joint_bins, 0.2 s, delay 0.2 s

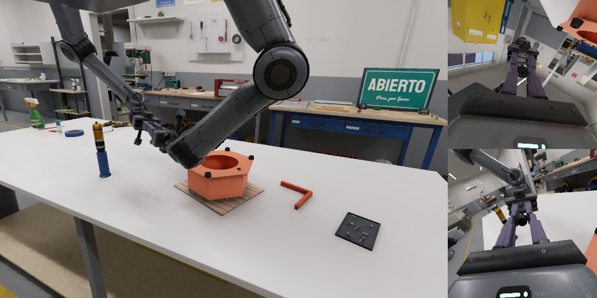R joints 25 29 -118 89 46 21 -135, 209 79 1007, 32 95 1, 93 -31 -20, 32. L joints 27 47 -83 82 -42 58 8, 218 105 1007, -32 -95 -1, 93 -31 -20, 22. Torso joints 665. Base. Camera -272 -577 1221, 75 57 -33, 61 -80 2

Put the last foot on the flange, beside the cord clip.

128 128 128 128 128 128 128 32 128 128 128 128 128 128 128 37 128 128 128 128
